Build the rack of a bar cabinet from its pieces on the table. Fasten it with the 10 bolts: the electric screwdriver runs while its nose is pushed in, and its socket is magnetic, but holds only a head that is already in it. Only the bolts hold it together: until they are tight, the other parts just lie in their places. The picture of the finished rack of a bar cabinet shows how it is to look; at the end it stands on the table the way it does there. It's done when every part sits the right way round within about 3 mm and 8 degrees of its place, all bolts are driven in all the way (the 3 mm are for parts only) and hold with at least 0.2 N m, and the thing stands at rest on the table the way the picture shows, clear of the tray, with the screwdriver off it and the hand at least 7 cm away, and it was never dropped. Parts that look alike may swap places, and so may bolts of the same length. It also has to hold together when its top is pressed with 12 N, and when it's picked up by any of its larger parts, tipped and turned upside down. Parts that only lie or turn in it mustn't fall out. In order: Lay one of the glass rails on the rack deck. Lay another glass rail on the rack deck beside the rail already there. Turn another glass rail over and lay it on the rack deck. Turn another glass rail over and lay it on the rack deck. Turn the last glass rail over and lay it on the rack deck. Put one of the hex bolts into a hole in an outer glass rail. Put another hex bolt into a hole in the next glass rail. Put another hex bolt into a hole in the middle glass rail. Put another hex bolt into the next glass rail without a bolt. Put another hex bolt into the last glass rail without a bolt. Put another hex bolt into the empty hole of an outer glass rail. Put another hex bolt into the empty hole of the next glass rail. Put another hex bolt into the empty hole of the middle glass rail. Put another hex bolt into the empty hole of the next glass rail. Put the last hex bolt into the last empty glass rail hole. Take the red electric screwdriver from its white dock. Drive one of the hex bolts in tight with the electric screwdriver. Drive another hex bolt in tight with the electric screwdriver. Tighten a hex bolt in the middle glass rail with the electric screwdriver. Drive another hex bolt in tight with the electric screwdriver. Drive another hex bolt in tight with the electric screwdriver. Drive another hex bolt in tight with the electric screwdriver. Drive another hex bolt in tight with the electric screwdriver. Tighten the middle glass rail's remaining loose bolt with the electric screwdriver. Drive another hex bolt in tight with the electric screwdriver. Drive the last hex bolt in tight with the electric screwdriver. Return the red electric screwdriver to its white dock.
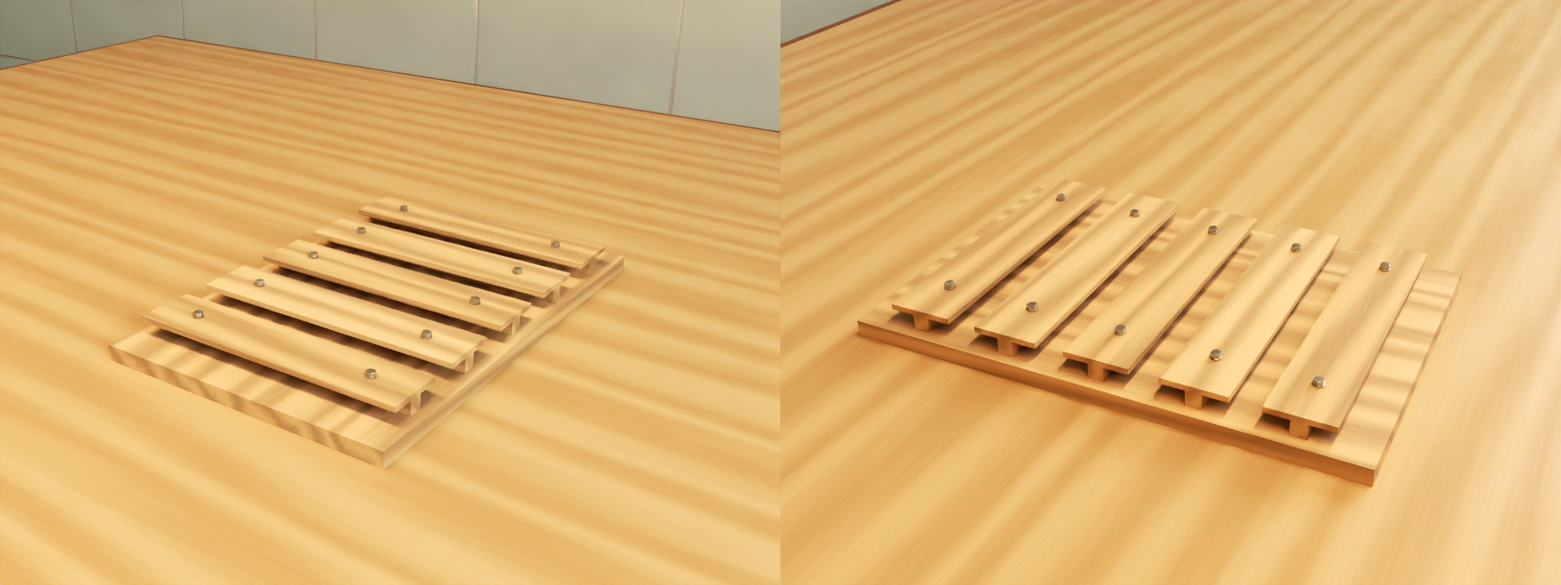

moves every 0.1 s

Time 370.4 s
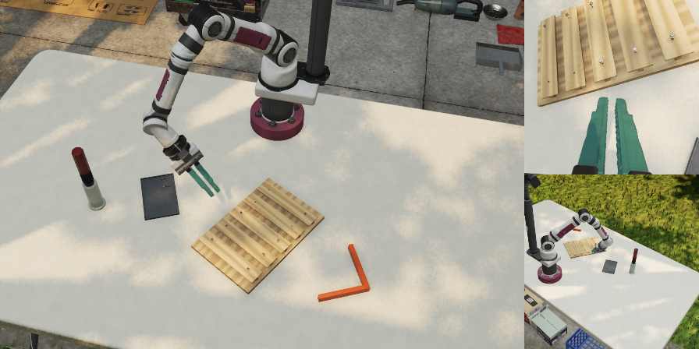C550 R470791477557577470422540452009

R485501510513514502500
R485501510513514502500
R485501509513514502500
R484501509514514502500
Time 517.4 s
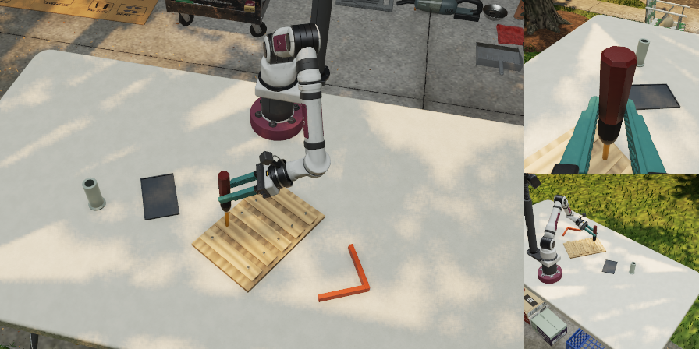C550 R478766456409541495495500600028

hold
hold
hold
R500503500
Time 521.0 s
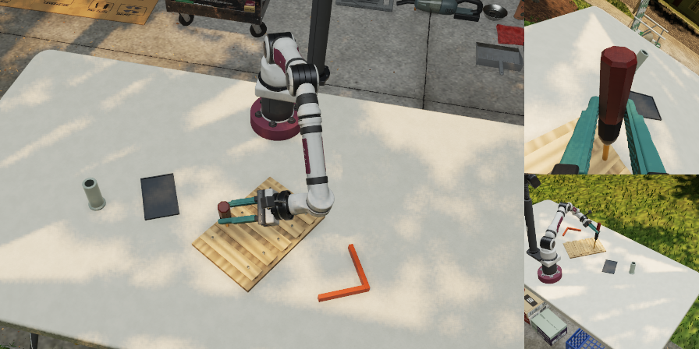C550 R478768442408538513496460592028

R500498492503499500500
R500495495
R500496497
R500498499
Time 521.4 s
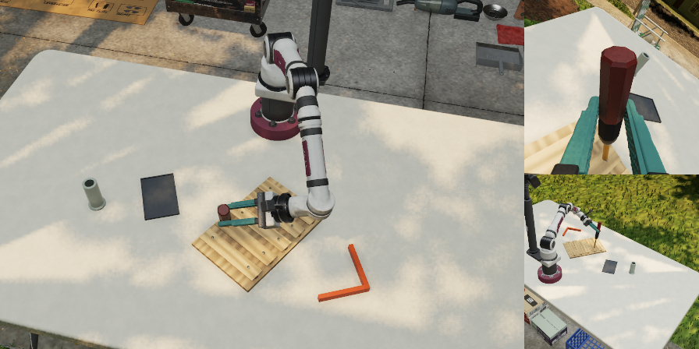C550 R478767440408538512495459591028

hold
R500499500
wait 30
R500498500
R498493501498500500500
R496486502494500500500
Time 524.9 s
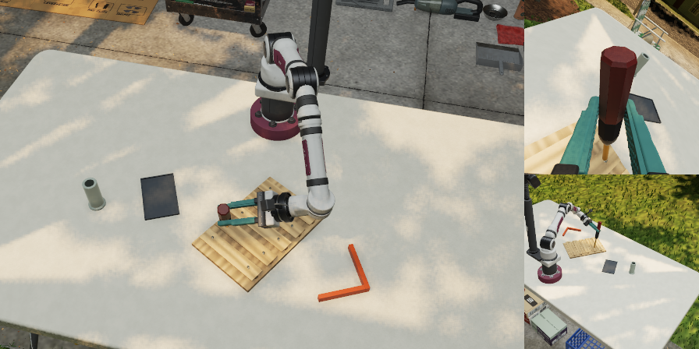C550 R478767440408538512495460591028

R491481505489500500500
R487480508484500499500
R484483509482500499500
R484488509482501499500
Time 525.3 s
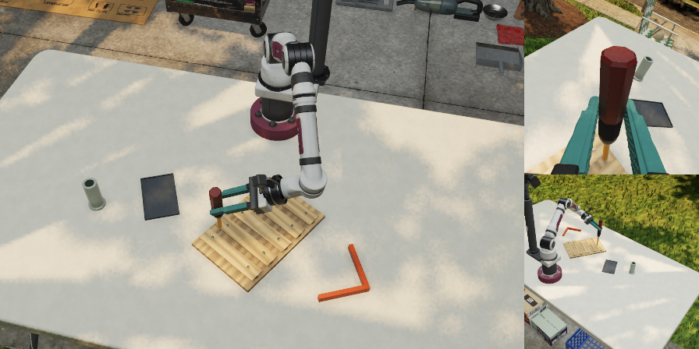C550 R473759443409541502494481598028

R487492508485501499500
R491496507488501499500
R494499505492501500500
R496501502496500500500
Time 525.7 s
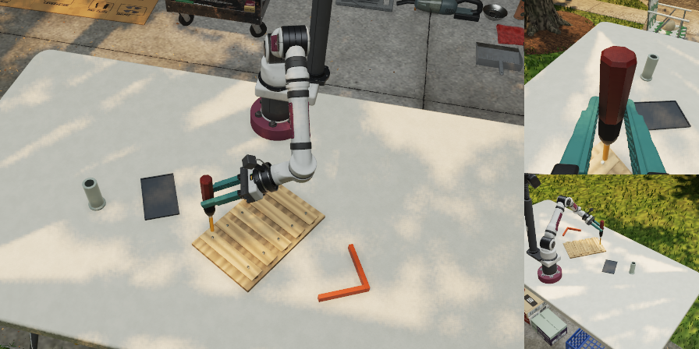C550 R468757446409541496495499600028

hold
hold
hold
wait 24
R500502500
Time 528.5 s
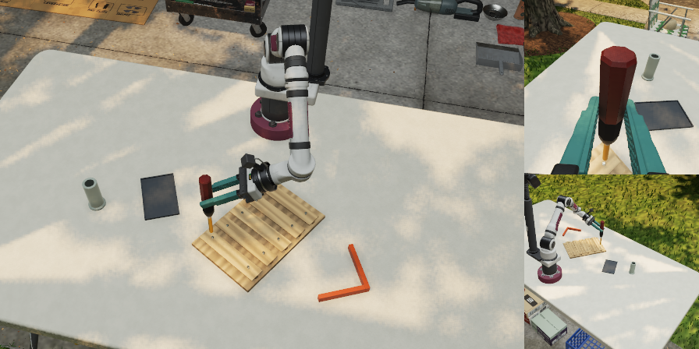C550 R468757446409541495495500600028

R501506500
R501509500
R501509499
R500508499
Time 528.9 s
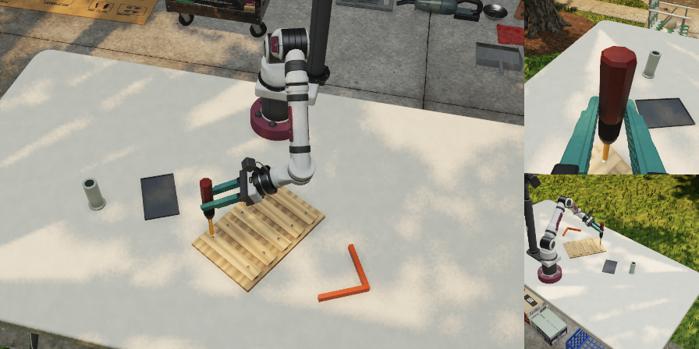C550 R468761446409541495495500600028

R500506500
R500505500
R500503500
R500502500
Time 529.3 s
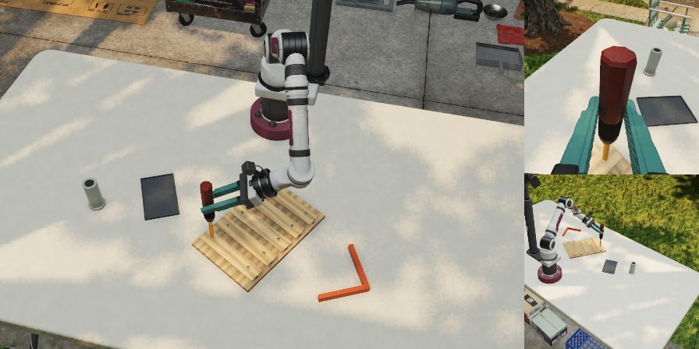C550 R468763446409541495495500600028

R500502500
R500503500
R500504500
R500505500
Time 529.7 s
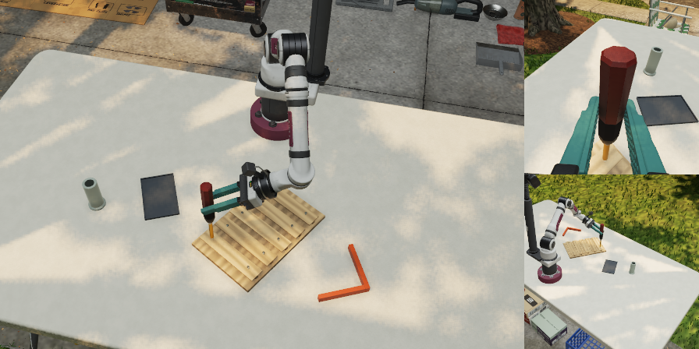C550 R468764446409541495495500600028

hold
hold
hold
R500501500
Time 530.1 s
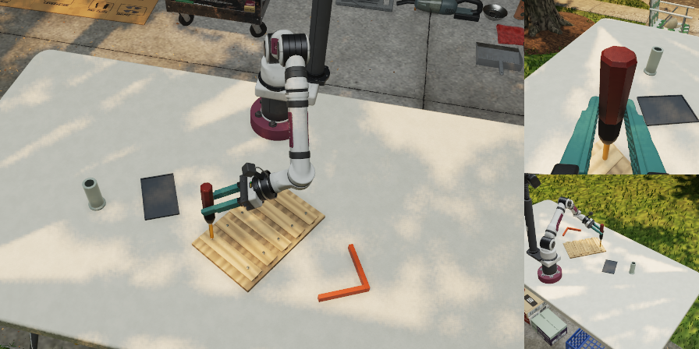C550 R468764446409541495495500600028

R500500500
R500499500
hold
hold
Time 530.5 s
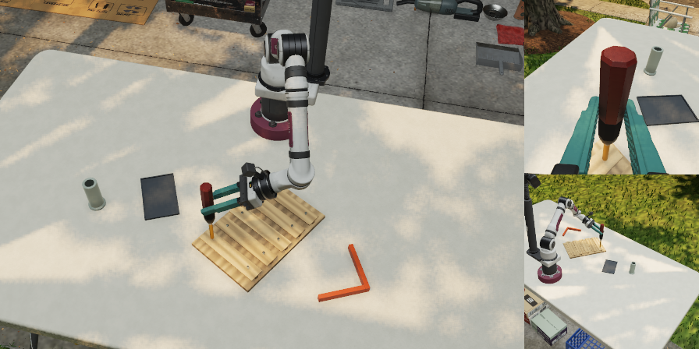C550 R468764446409541495495500600028

hold
hold
hold
hold
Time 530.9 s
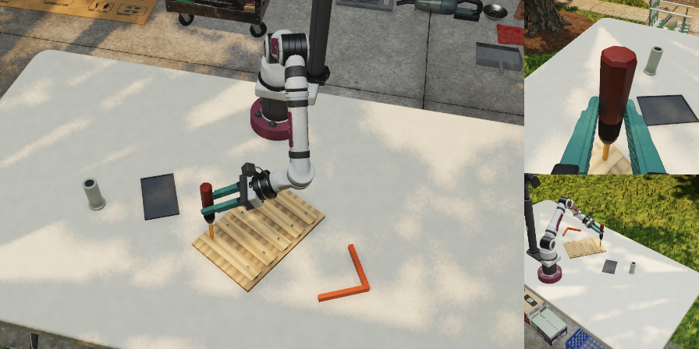C550 R468764446409541495495500600028

hold
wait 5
R500500500
R500502500
R500503500
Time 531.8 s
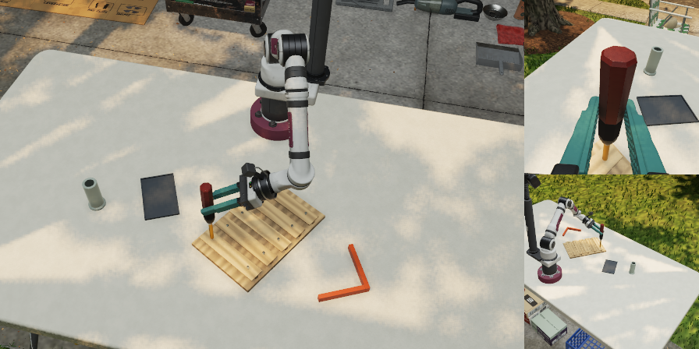C550 R468764446409541495495500600028

R501504500
R500504500
R500503500
hold
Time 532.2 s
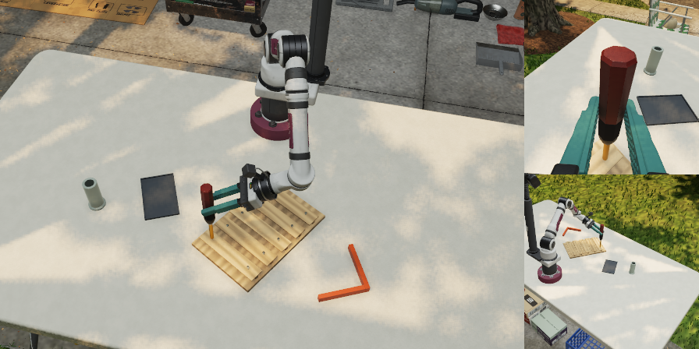C550 R468765446409541495495500600028

hold
R500503500
R500503500
hold
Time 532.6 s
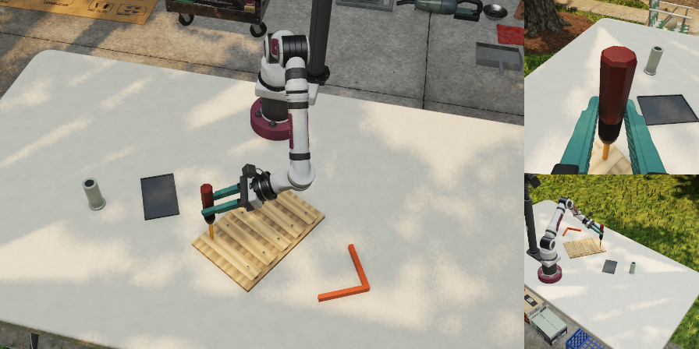C550 R468765446409541495495500600028

R500503500
hold
hold
R500503500
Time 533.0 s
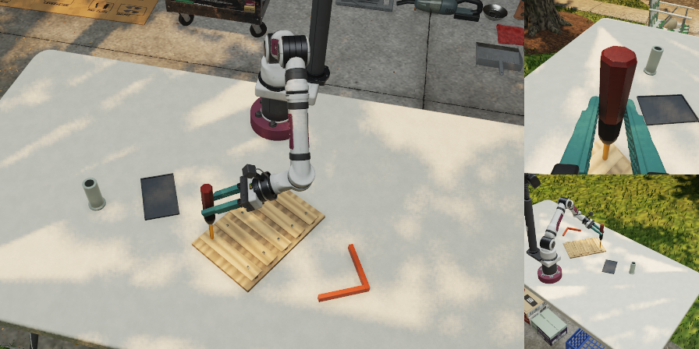C550 R468765446409541495495500600028

hold
hold
hold
R500503500
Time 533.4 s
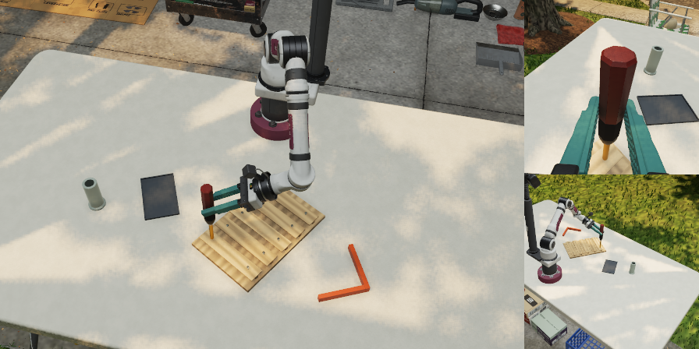C550 R468765446409541495495500600028

hold
hold
hold
R500503501
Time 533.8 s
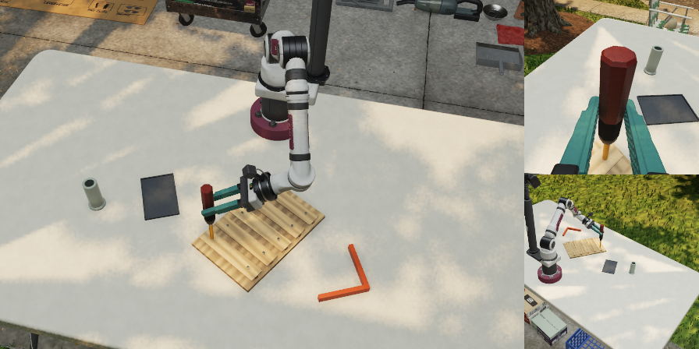C550 R468765446409541495495500600028

hold
R500503500
hold
hold
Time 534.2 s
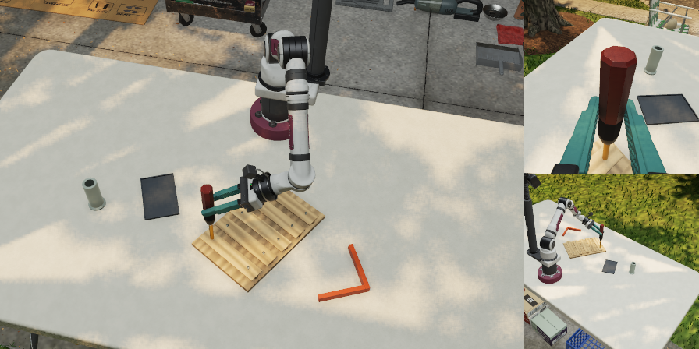C550 R468766446409541495495500600028

hold
R500503500
hold
hold
